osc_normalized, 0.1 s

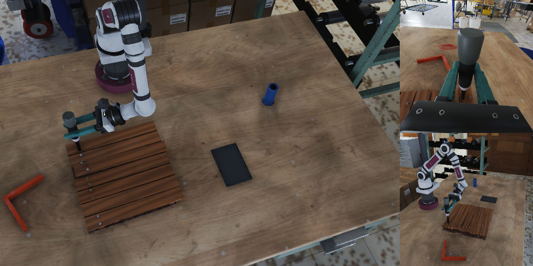R 302 -208 165, -11 -94 -31, -99 11 0, 29. Camera 1003 -117 1210, -47 24 -85, 32 94 8

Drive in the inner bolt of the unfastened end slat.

[0.000, 0.000, 0.000, 0.000, 0.000, 0.000, 1.00]
